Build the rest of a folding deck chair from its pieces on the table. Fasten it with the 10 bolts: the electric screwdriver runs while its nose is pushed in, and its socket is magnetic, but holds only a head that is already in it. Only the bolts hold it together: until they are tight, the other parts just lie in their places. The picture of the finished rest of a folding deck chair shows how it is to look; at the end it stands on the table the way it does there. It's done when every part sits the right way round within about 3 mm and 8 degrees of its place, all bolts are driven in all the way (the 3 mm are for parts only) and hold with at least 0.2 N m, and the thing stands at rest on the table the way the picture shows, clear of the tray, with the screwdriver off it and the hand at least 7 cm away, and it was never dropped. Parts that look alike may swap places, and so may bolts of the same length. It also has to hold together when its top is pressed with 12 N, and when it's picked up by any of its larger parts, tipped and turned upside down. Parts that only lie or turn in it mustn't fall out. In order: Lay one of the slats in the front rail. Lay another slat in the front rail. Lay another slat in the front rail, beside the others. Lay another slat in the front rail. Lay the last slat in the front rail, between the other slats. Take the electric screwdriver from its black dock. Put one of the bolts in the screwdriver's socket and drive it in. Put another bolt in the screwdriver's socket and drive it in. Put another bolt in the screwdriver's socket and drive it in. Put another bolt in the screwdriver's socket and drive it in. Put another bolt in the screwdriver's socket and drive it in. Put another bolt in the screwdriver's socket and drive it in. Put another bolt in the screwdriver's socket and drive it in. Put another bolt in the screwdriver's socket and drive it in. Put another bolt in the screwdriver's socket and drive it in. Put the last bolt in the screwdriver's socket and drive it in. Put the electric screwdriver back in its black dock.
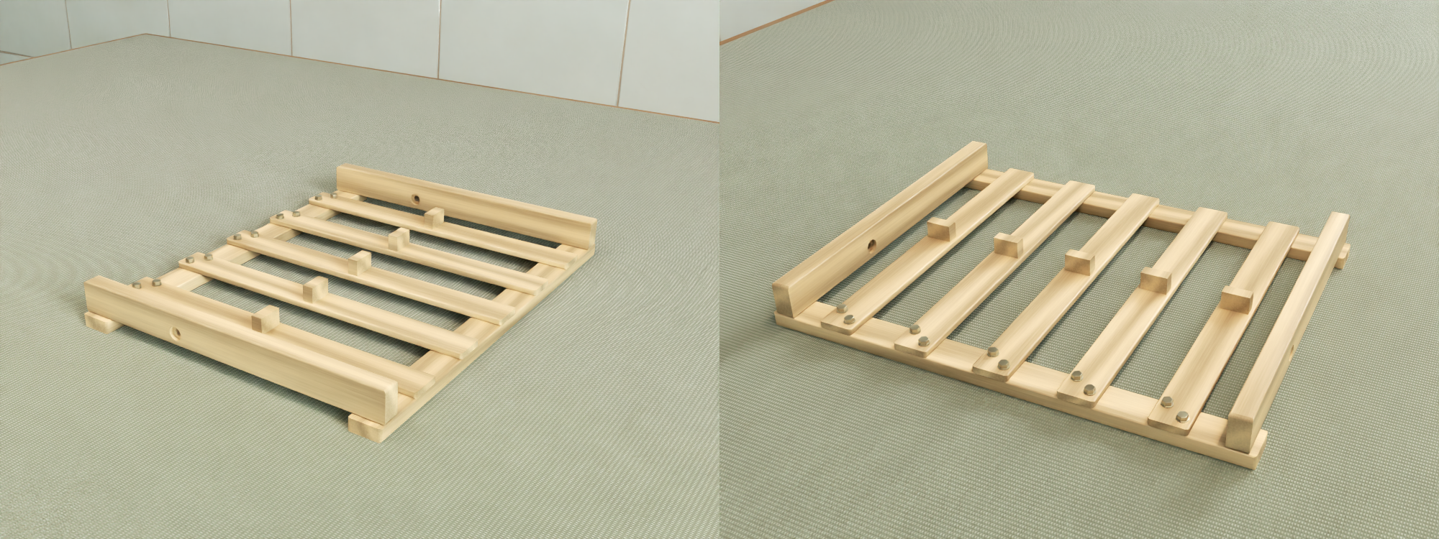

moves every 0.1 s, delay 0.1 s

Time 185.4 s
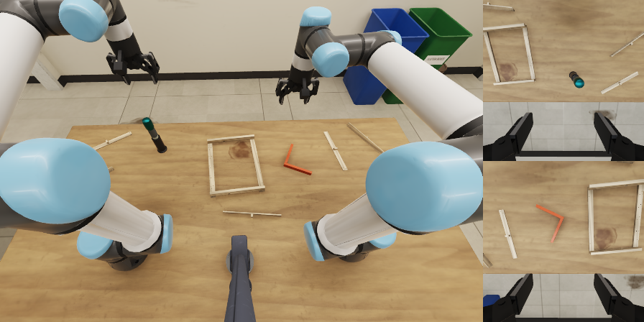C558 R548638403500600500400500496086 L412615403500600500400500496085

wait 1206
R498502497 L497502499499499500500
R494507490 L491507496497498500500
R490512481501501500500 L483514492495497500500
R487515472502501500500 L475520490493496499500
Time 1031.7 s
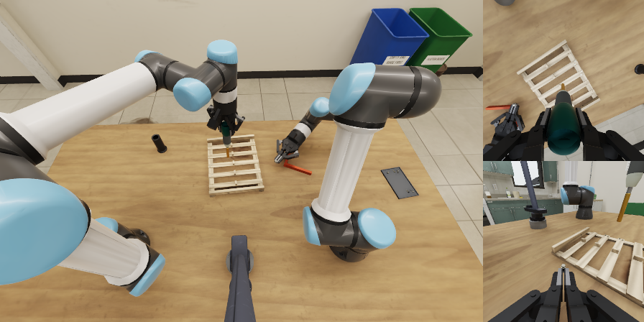C558 R539697376435528429426500568002 L487645375497600499409498542037

L551496499500492499500
L549497499500492498500
L547500500500492499500
L546500500500492499500
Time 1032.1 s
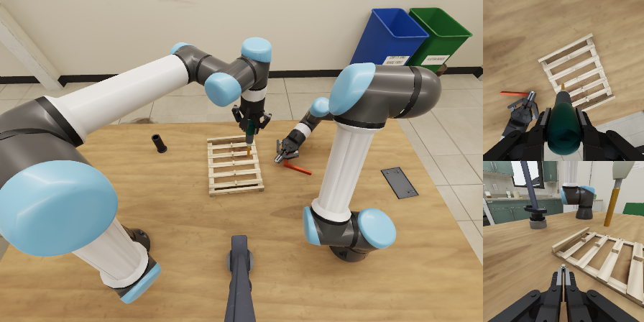C558 R539697376435528429426500568002 L509644375498600499405499530037

L545499499500493499500
L541498499500494499500
L533499500500494499500
L526503502500495499500
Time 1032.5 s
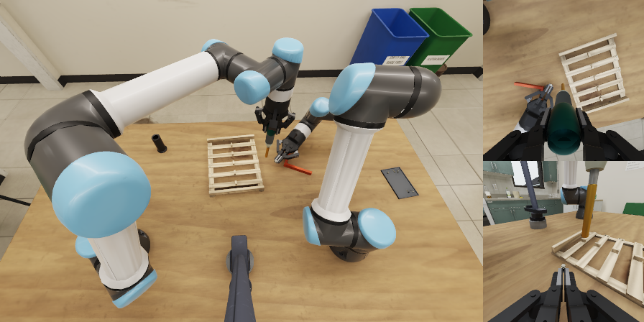C558 R539697376435528429426500568002 L528644374498600499402498520037

L520508502500497499500
L513511501
L506511500500499500500
L502507500
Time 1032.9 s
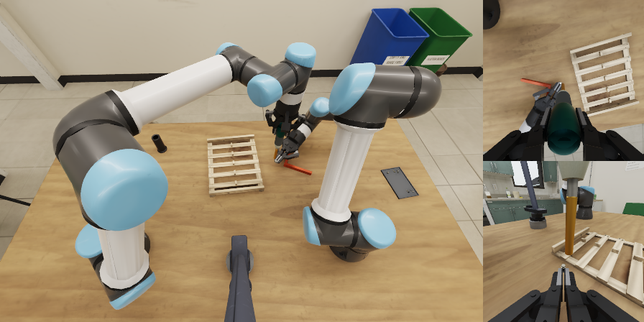C558 R539697376435528429426500568002 L535648375499600498401499516037

hold
hold
hold
hold
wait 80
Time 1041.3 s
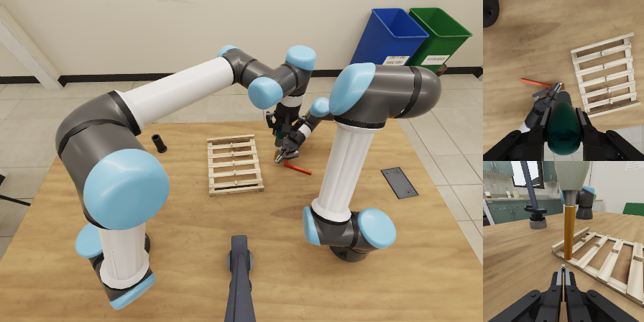C558 R539697376435528429426500568002 L536649375499600498401499515037

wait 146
L502500500500496500500
L504501499500493500500
L504501499500494500500
L503500499500495500500
L501500500
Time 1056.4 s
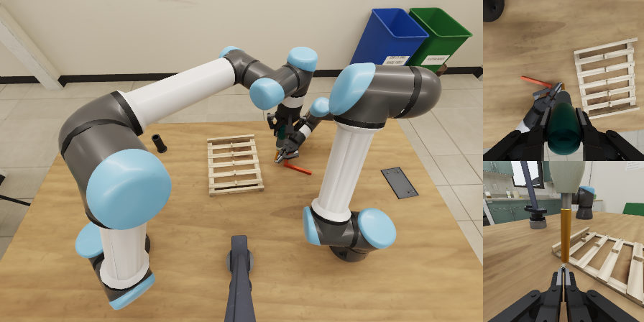C558 R539697376435528429426500568002 L537650374499600498400499508037

L501501500
L500502500
hold
L500500500
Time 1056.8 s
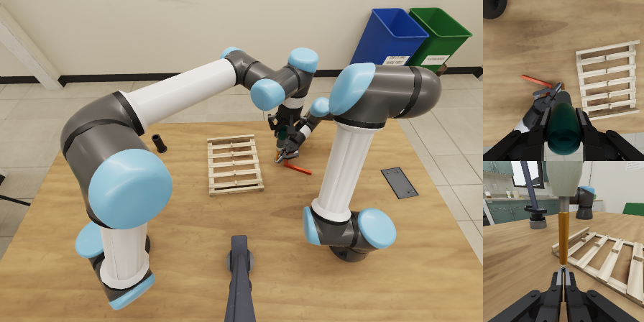C558 R539697376435528429426500568002 L537650374499600498400499506037

hold
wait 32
L500500500
L500501500
hold
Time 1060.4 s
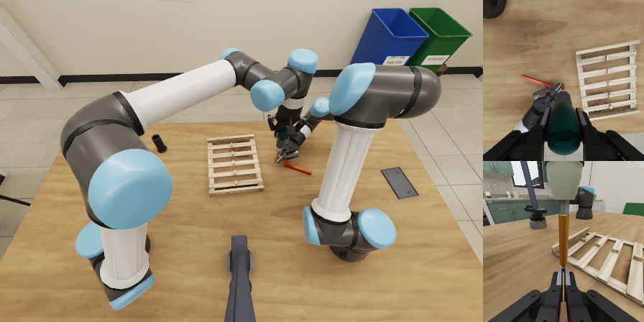C558 R539697376435528429426500568002 L537651374499600498400499506037

L500501500
hold
L500501500
L500501500
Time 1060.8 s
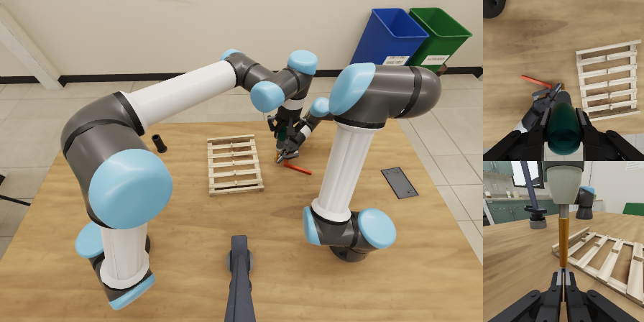C558 R539697376435528429426500568002 L537652374499600498400499506037

L500501500
L500501500
hold
hold
hold
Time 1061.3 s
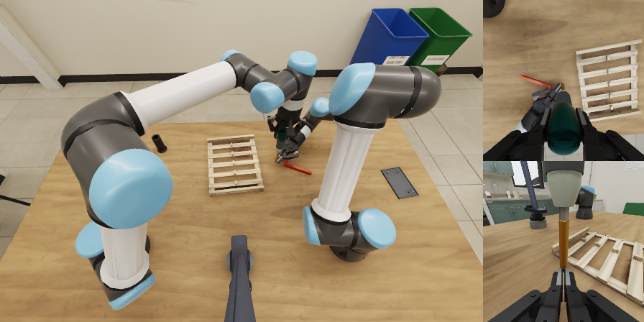C558 R539697376435528429426500568002 L537652374499600498400499506037

hold
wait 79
R500500500500500500514
R500500500500500500505
hold
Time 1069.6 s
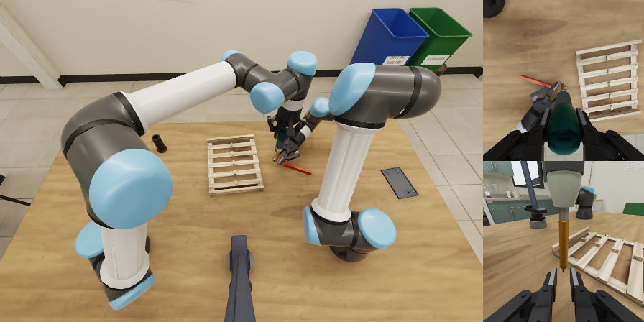C558 R539697376435528429426500568020 L537652374499600498400499506037

R504499503 L500493499
R510498508 L499485498
R512493510 L492486496500501499500
R512487508 L482493494500504500500
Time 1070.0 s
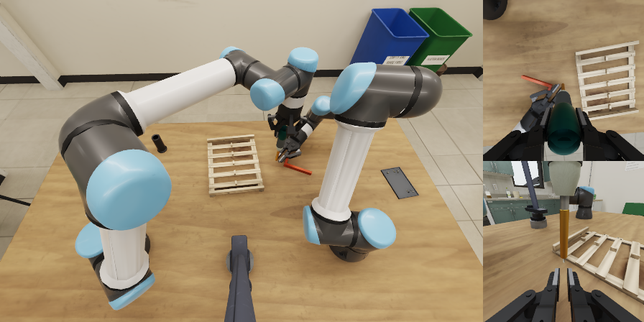C558 R542696378435528429427500568011 L537649374499600498400499506037

R523488500503496497503 L470498492500507500500
R537494492508491493500 L461501490500509500500
R547498487511488491494 L455502487500511500500
R552501485513487491500 L451503485501512501500
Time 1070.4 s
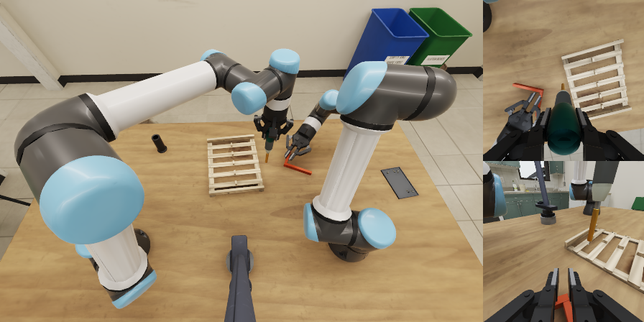C558 R554693377443537427421500562014 L523649370500600498401500517037

R551502485513486491500 L450502484501512501500
R549501486514486491500 L449501484500512501500
R549500486515486491500 L450501485500512501500
R551500487515485491500 L450502485500512501500
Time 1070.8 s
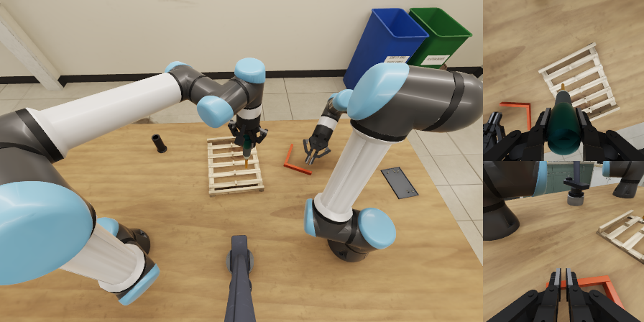C558 R576693371462558428411499546007 L501650363500600500406500535037

R552501488515485492500 L451503486500512501500
R552501488516486494500 L453503486500512501500
R553501488517486494500 L455503486500511501500
R552501488516485494500 L459503486500510501500
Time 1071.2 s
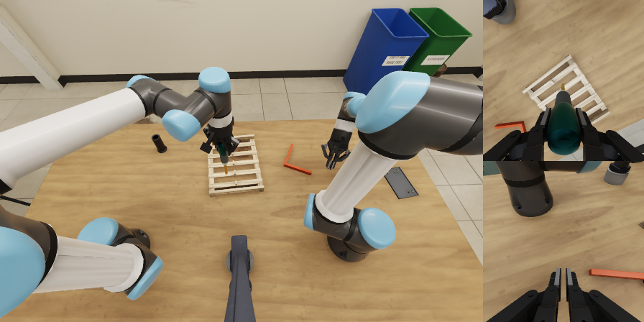C558 R598693365481576438404499528007 L480652357500600500414500551037

R551500487516485495500 L468505489500508501500
R550499487516486496500 L477508492500506501500
R552499487517486497500 L487510496
R552499487517486498500 L495510498500501500500
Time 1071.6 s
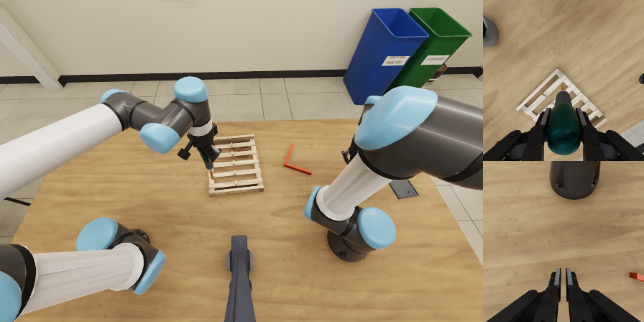C558 R624693359496591458400498506007 L467656352500600500420500561037

R551500487516486499500 L500507499
R552501487516486499500
R553501487517486500500
R552500488516486500500
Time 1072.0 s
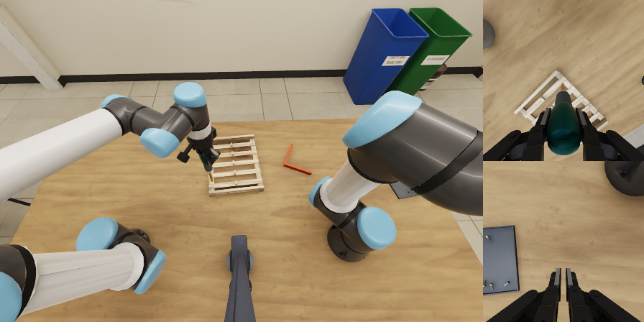C558 R643694355500598478401498488007 L467658352500600500421500561037

R552499488516486501500
R553499488516486503500
R550499489515487503500
R548502490514488504500 L499499500500500501500
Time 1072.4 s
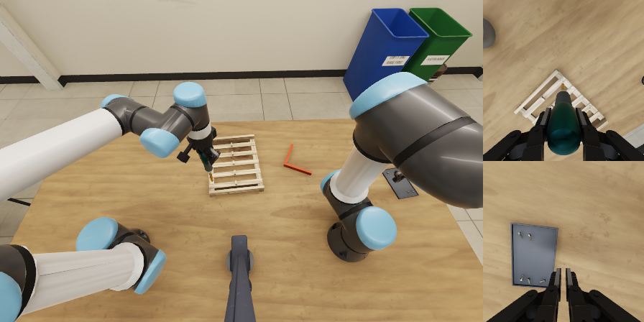C558 R665693350497600502405498468007 L467658352500600500421500561037

R541509491512490504500
R531516493509493503500
R518518496505496501500
R507516498502498500500
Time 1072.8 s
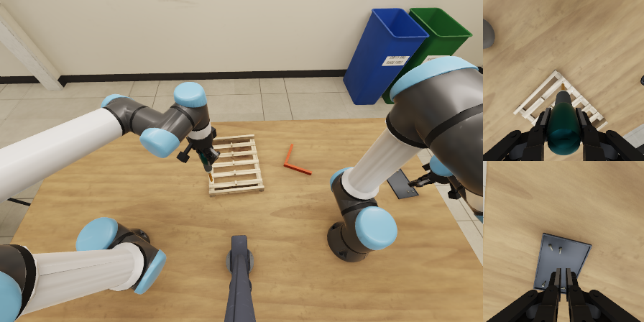C558 R681698346490598517410499456007 L466658352499600500421499561037

R501510499
hold
R500500500
L500499500
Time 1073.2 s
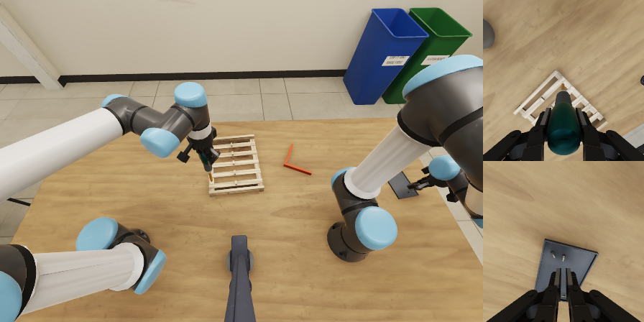C558 R682701346490598518411499455007 L466658352499600500421499561037

hold
hold
hold
hold
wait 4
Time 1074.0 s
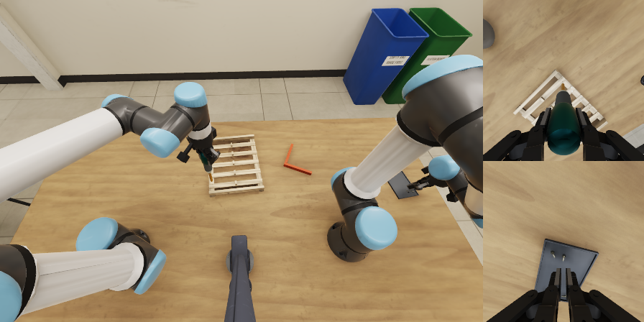C558 R682701346490598518411499455007 L467658352499600500421499561037

hold
hold
hold
hold
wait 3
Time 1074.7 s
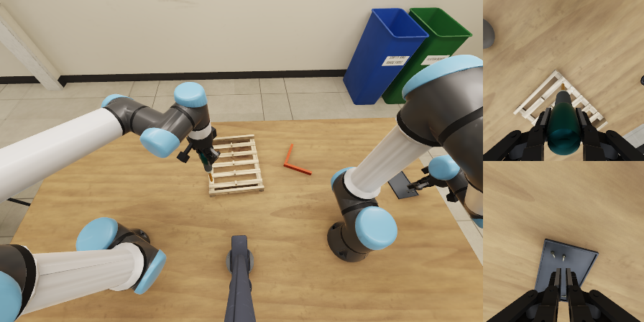C558 R682701346490598518411499455007 L467658352499600500421499561037

hold
hold
hold
hold
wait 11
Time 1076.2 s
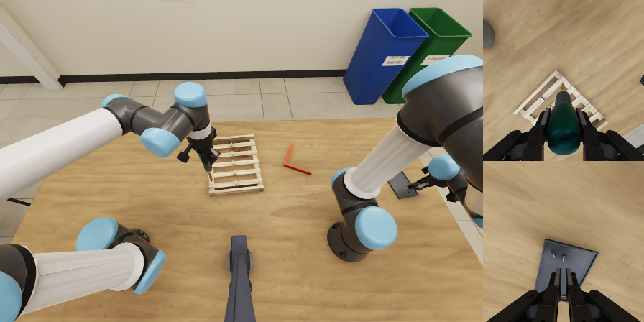C558 R682701346490598518411499455007 L467658352499600500421499561037

hold
hold
hold
hold
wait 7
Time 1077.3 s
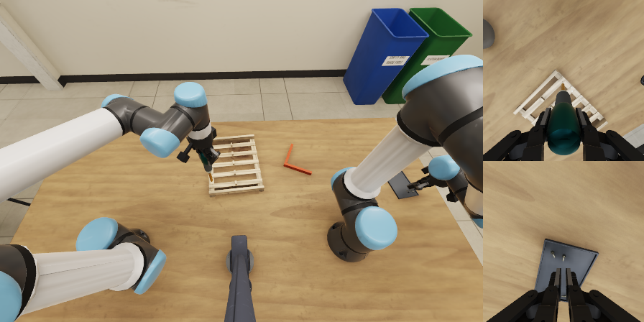C558 R682701346490598518411499455007 L467658352499600500421499561037

hold
hold
hold
hold
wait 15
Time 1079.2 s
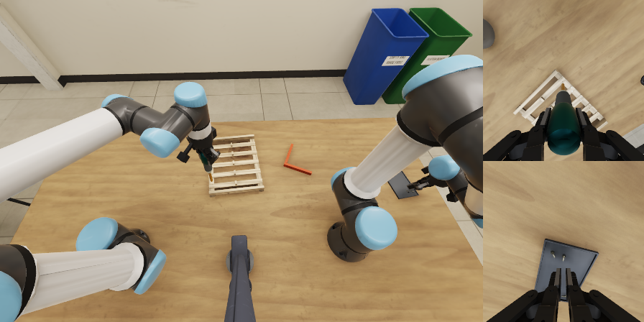C558 R682701346490598518411499455007 L467658352499600500421499561037

hold
hold
hold
hold
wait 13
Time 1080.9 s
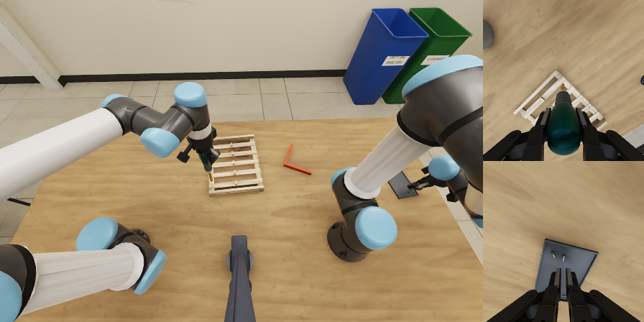C558 R682701346490598518411499455007 L467658352499600500421499561037

hold
hold
hold
hold
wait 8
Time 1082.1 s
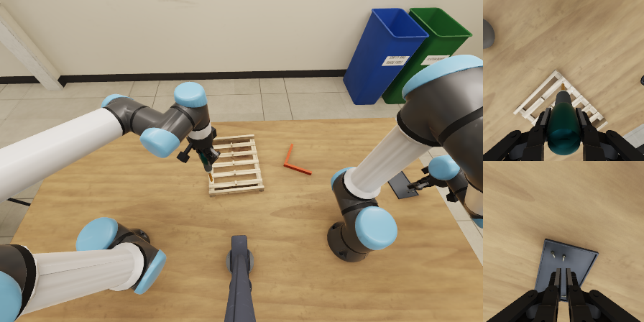C558 R682701346490598518411499455007 L467658352499600500421499561037

hold
hold
hold
hold
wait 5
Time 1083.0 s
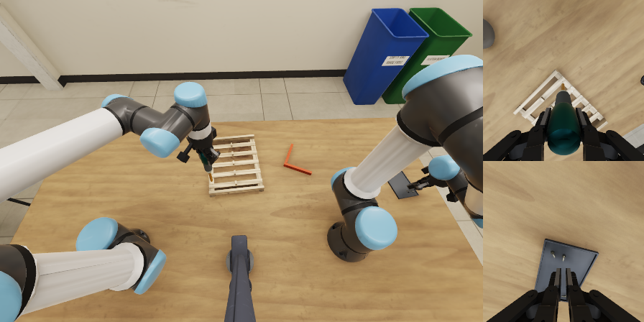C558 R682701346490598518411499455007 L467658352499600500421499561037

hold
hold
hold
hold
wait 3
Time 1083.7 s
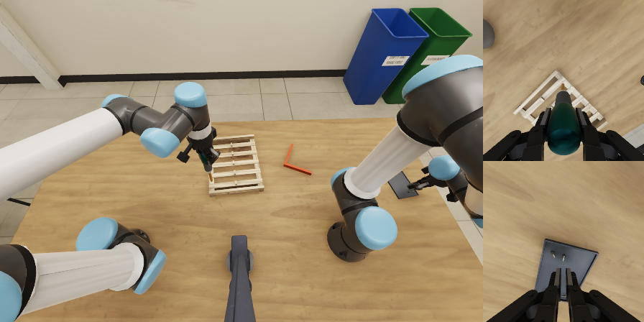C558 R682701346490598518411499455007 L467658352499600500421499561037

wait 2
R500501500500501500500 L500500500
R500502500500503500500 L500502500
R500503499500504500500 L500504500
R500504499500504500500 L500505499
R500505500501504500500 L500504499
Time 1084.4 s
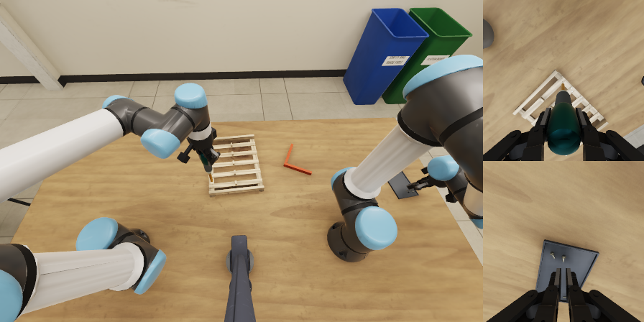C558 R682702346491598518409499458007 L467659352499600500421499561037

R501505500500504500500 L500502499
R501505499500505500500 L500502499
R500504500500505500500 L500502499
R500504501500503500500 L500502499
